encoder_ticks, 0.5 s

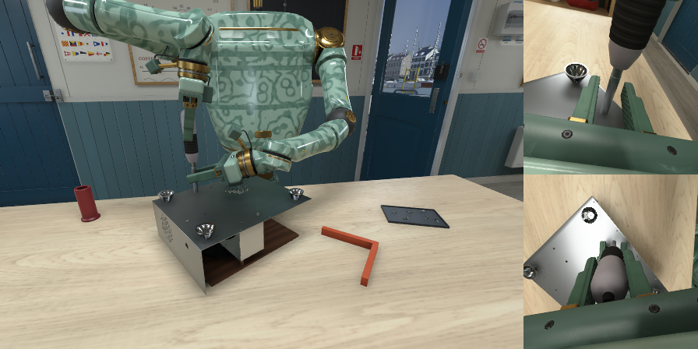R joints 109 44 -108 122 -125 106 -52, 395 -211 255, 2 -19 -98, -100 -9 0, 31. L joints 45 1 -66 68 123 -52 114, 395 -207 151, -19 -95 -25, -98 20 0, 28. Torso joints 358. Base. Camera 980 -120 364, -93 13 -35, 14 99 -1
3283,2550,818,3441,631,3256,1460,31,2566,2062,1298,2823,3447,1454,3340,28,358,0,0,2048

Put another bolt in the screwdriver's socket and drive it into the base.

3284,2545,815,3436,631,3260,1457,21,2566,2061,1299,2821,3448,1452,3339,28,358,0,0,2048
